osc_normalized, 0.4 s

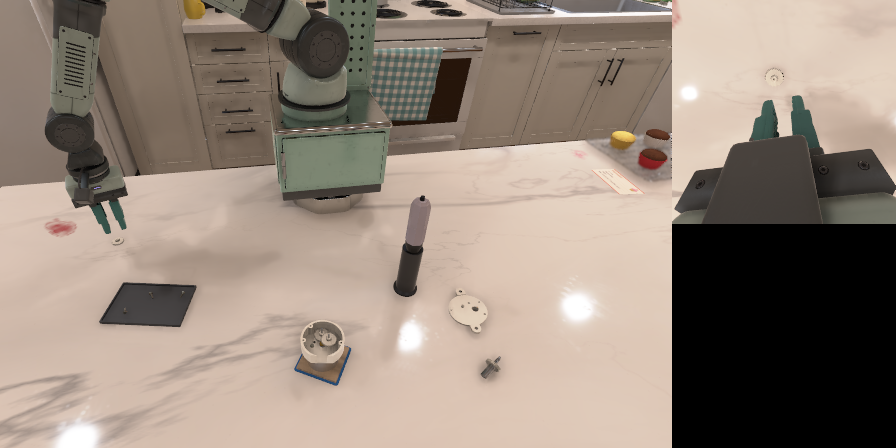R 132 -487 63, 0 0 -100, -32 95 0, 20. Camera 847 -150 596, -76 16 -63, 19 98 2

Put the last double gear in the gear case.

[-0.125, -0.091, -0.200, 0.005, 0.001, -0.020, 0.58]
